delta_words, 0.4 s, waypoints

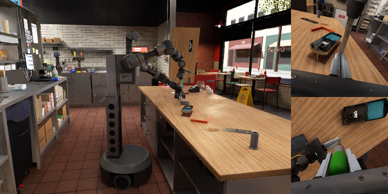R 350 270 1955, 0 100 0, -32 0 -95, 35. L 352 417 1966, -8 23 -97, -100 0 8, 1. Base. Camera 1272, 0 19 98, 100 0 0

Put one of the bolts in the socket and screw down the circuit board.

R near 1 ccw 16 close 35 L right 0 tipaway 0 close 1 B500500501
